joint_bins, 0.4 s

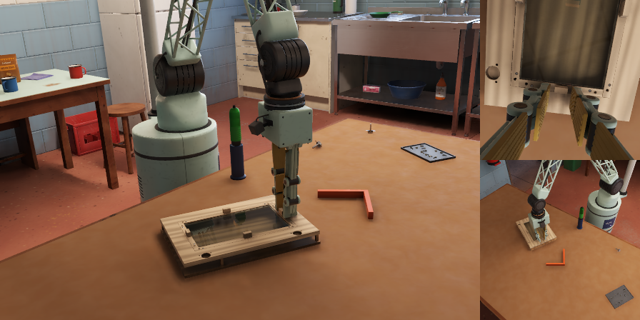R joints 80 34 117 0 29 -83, 144 -655 59, 0 1 -100, -6 100 1, 31. Torso joints 5. Base. Camera -254 -1656 574, 26 90 -35, 95 -30 -5

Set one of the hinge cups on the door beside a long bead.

127 124 126 128 134 129 43 128 128 128 128
